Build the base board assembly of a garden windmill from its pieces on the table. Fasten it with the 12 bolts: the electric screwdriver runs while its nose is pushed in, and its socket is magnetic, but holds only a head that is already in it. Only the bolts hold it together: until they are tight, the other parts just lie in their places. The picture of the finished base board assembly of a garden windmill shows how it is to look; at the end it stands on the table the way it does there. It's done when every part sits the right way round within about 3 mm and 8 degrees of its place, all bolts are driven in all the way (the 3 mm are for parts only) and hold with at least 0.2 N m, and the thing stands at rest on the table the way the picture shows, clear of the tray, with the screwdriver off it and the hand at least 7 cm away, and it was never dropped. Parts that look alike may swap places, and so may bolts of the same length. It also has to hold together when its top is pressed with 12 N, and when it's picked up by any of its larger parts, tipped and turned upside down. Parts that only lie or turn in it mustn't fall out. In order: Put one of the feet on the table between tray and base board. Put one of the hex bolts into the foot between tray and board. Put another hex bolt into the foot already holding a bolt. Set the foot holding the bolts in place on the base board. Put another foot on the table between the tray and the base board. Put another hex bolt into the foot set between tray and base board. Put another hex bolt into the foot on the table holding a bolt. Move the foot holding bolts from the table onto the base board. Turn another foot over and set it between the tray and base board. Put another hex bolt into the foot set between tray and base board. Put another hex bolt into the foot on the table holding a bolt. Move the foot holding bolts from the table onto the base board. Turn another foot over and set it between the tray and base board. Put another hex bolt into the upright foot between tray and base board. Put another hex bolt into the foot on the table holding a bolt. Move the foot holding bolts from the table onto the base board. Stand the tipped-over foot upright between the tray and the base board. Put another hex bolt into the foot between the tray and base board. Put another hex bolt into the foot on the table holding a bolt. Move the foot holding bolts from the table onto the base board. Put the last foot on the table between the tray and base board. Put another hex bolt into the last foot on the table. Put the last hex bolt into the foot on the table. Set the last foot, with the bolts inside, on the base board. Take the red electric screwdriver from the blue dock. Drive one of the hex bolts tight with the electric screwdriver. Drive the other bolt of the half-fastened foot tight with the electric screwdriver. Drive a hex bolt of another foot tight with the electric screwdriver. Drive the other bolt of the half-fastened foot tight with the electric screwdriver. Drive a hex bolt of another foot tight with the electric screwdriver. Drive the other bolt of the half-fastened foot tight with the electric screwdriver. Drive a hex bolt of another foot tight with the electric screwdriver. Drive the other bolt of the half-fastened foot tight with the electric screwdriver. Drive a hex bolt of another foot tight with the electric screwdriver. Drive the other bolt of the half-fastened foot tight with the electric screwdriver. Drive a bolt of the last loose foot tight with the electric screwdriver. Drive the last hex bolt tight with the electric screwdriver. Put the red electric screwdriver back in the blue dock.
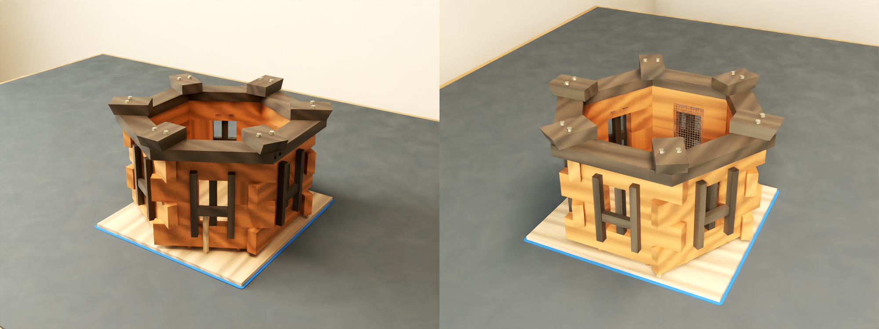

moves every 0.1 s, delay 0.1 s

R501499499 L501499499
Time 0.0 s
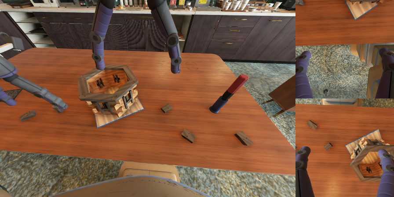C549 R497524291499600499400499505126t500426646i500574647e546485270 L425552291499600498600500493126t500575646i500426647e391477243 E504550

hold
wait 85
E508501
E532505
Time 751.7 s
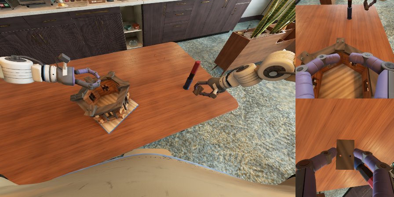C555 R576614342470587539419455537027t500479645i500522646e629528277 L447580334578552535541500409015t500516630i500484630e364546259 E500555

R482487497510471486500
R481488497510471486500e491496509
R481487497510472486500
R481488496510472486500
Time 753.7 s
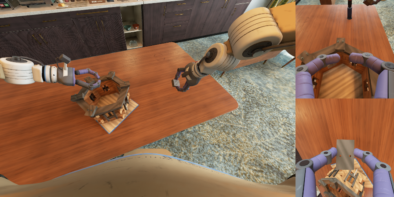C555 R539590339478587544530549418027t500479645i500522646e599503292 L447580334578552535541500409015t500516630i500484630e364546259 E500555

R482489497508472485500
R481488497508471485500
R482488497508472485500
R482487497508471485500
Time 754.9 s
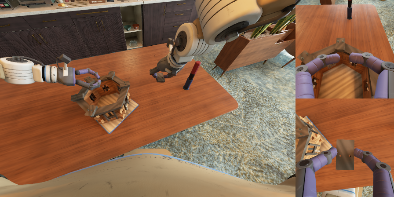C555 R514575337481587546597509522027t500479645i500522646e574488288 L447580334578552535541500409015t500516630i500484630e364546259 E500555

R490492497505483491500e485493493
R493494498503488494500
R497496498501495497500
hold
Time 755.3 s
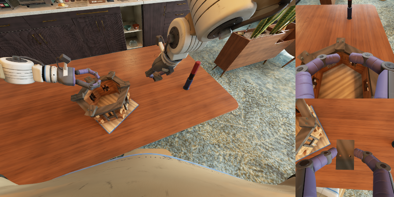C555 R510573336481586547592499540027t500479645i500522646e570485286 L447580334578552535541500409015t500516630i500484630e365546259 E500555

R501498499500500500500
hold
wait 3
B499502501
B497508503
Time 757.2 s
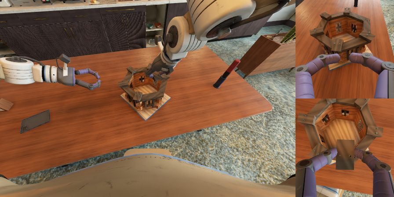C555 R511573336481586547592498540027t500479645i500522646e567485286 L447580334578552535541500409015t500516630i500484630e363546258 E500555

B485538514
B488530511
B492521507
B496512504
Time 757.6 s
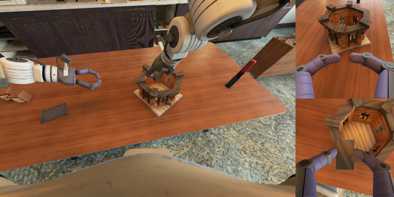C555 R511573336481586547592498540027t500479645i500522646e571485286 L448580334578552535541500409015t500516630i500484630e366547260 E500555

Ri500462480 B499507503
B501510504
B502520507
B503533511
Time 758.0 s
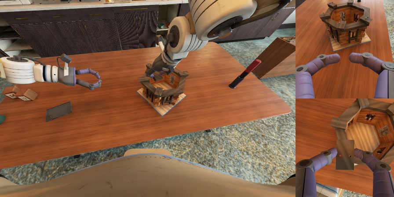C555 R510573336481586547592499540027t500479645i500522646e567485286 L447580334577553535542500409015t500516630i500484630e363546259 E500555

B504545514
B505553517
B505560520
B505564522
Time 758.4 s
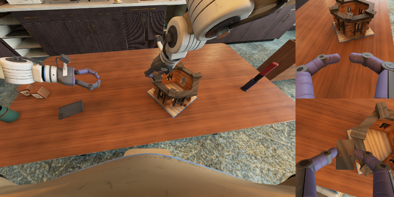C555 R510573336481586547592499540027t500479645i500522646e565485287 L447580334578552535542500409015t500516630i500484630e361546258 E500555

B505567522
B505566522
B505563521
B505559520
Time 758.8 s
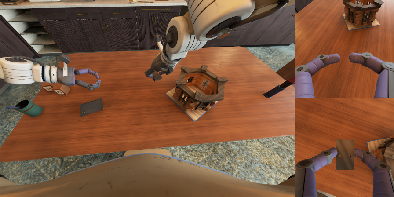C555 R510573336481586547592498540027t500479645i500522646e566485287 L447580333578552535541500409015t500516630i500484630e361546258 E500555

R502499499 B504550517
B503540513
B502528509
B501515505
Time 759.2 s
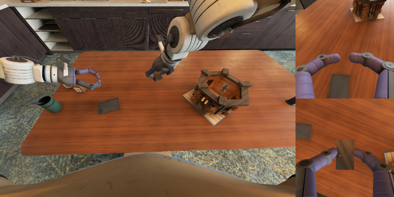C555 R511573336481586547592498540027t500479645i500522646e570485286 L448580333578552535541500409015t500516630i500484630e365546259 E500555

hold
hold
hold
hold
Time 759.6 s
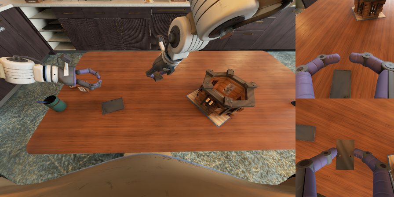C555 R511573336481586547592499540027t500479645i500522646e569485286 L448580334578552535541500409015t500516630i500484630e364546259 E500555

hold
hold
hold
hold
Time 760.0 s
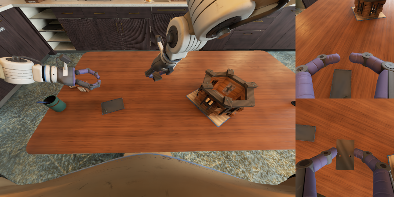C555 R510573336481586547592499540027t500479645i500522646e569485286 L447580334578552535541500409015t500516630i500484630e365546259 E500555

hold
hold
hold
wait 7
R501500499 L501499499501501501500
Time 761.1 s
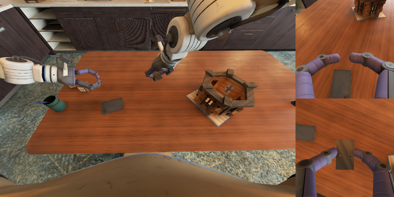C555 R510573336481586547592499540027t500479645i500522646e569485286 L447580334578552535541500409015t500516630i500484630e365546259 E500555

R501503498500499500500 L500501499504503503500
R501507498500498500500 L500503498507505506500
R500514499500497500500 L499505498511509510500
R500522500500496500500 L499507498515512514500i500501500
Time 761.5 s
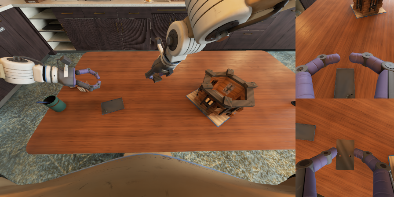C555 R510576336480587546591498542027t500479645i500522646e569487288 L447582333576555535534512407015t500516630i500484630e365546260 E500555

R499530500500494500500 L498508499518515516500
R499536499500492500500 L498510498519518518500
R499537498500492500500 L497510498519520518500
R499537498500492500500 L497511498519521518500t500499500i500501500
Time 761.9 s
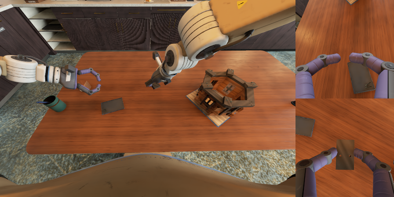C555 R509591336476587544586498551027t500479645i500522646e568496294 L445586333570564532504541409014t500516630i500485630e366546263 E500555

R498537497500492501500e503533519 L497510498519521518500
R498538497500492501500 L498510498518521518500
R498538498500492501500e505538517 L498510498517522517500
R498536499501492500500e507541514 L498511498516523516500
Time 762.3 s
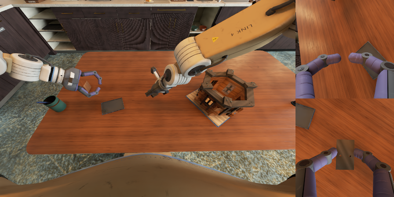C555 R507607335471587540580499560027t500479645i500522646e569510301 L444592333563572529466559427012t500515630i500486630e368545267 E500555

R499537499501492500500e509543513 L498510498516524516500
R499538499501492501500e510544510 L498511498516525517500
R499536500501492501500e510542507 L498510499516525516500
R500536500501493501500e510542505 L497512498514525516500i500501500
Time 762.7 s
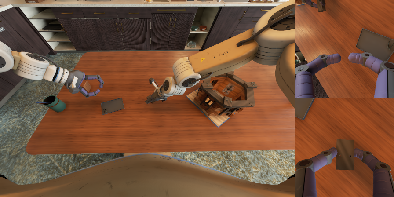C555 R506622335467587537572498569027t500479645i500522646e573526305 L443596332556579526432561459012t500515630i500486630e370544272 E500555

R500529501501495501500 L497510499514526515500
R500524499 L498511498513527515500
R501517498500499500500 L498512497512528515500
R501510499 L498510498511528514500t500499500i500501500
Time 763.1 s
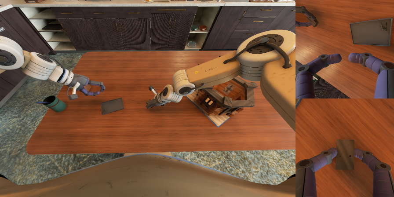C555 R506634335465586536569498572027t500479645i500522646e574537306 L441602331547585521413548500011t500515630i500487630e374544276 E500555

L498511498511528514500i500500501
R501500499 L499511499510528513500e510491514
L498511499509529513500
L498510498508529513500e511490513
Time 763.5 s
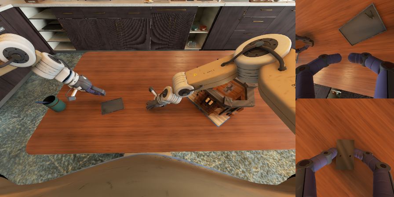C555 R506635335465586536569498572027t500479645i500522646e574537306 L440607331539591516414529543011t500514630i500487631e377540281 E500555

L498510498508529512500e512488513
L498511499507530512500
L498510499506530511500
L498512498505531511500t500499499i500502499e514494514
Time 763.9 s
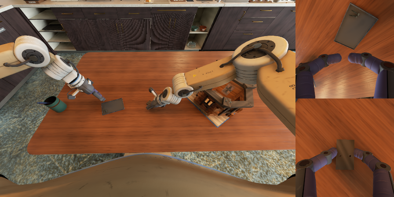C555 R506637336465586536569498572027t500479645i500522646e573539306 L438615330529595510438511577011t500514630i500487631e382539286 E500555

L498510499505531510500t500499500i500501500
L497510499504531510500
L497509498503531510500e518489514
L497512497502532510500i500502499
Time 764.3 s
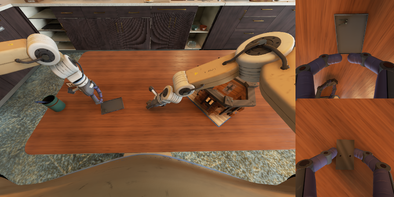C555 R506635335465586536569498572027t500479645i500522646e574537306 L436618329519598505476500597009t500513630i500488631e387534291 E500555

L498511498501532509500i500501500
L498513498500532509500
L498510499499532508500
L498510498498532508500t500499500
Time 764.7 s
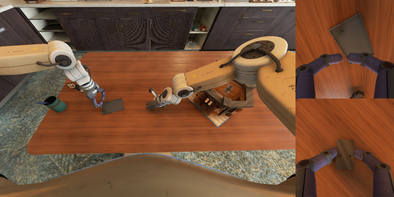C555 R506637335465586536569498572027t500479645i500522646e573539306 L434625329508600498523500597008t500513630i500489631e395535296 E500555

L498510498498532507500
Ri500461479 L498511498497532507500
L499512498496532506500
L500513499496530505500e525501511
